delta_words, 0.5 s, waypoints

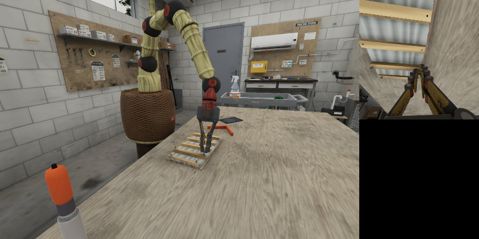R 97 326 625, -15 92 -37, 94 1 -35, 6. Base. Camera 1141, -1 29 96, 100 3 0

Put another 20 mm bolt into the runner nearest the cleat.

R down 6 close 1 B500500500
